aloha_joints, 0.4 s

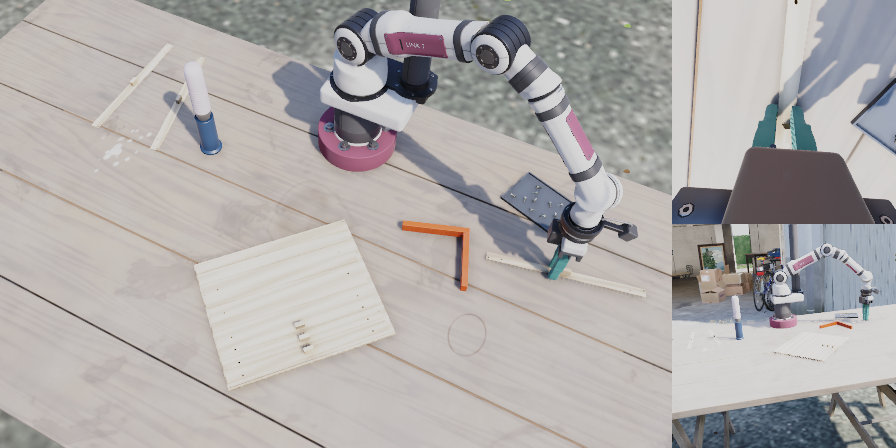R joints -75 57 75 -15 56 139, 125 479 17, 0 0 -100, -98 -20 0, 14. Camera 862 392 1091, -49 -25 -83, -46 89 0
[-1.316, 1.000, 1.312, -0.260, 0.976, 2.430, 0.17]

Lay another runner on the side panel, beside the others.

[-1.317, 0.995, 1.313, -0.262, 0.980, 2.430, 0.17]
